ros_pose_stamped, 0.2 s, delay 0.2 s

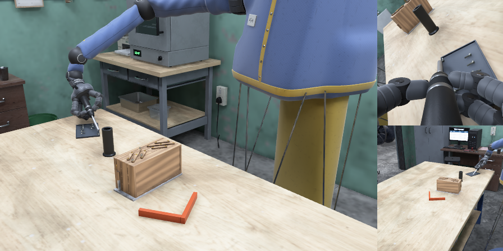R 706 -440 62, -9 89 -44, 79 -20 -58, 16, tips 0 -23 158, 15 19 159, -15 12 160. Base. Camera 940 1100 593, -39 -85 -37, -91 41 0
pose: {position: {x: 0.7063, y: -0.4405, z: 0.0621}, orientation: {x: -0.748, y: -0.398, z: -0.199, w: 0.492}}
gripper: {position: 0.0162}
thumb: {thumb_x: 0.0000, thumb_y: -0.0233, thumb_z: 0.1583}
index: {index_x: 0.0152, index_y: 0.0187, index_z: 0.1594}
middle: {middle_x: -0.0152, middle_y: 0.0121, middle_z: 0.1597}
base: {forward: 0.0000, left: 0.0000, turn_left: 0.000}

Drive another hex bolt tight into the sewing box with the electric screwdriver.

pose: {position: {x: 0.7180, y: -0.4397, z: 0.0509}, orientation: {x: -0.750, y: -0.395, z: -0.201, w: 0.491}}
gripper: {position: 0.0015}
thumb: {thumb_x: 0.0000, thumb_y: -0.0113, thumb_z: 0.1531}
index: {index_x: 0.0152, index_y: 0.0046, index_z: 0.1516}
middle: {middle_x: -0.0152, middle_y: 0.0051, middle_z: 0.1557}
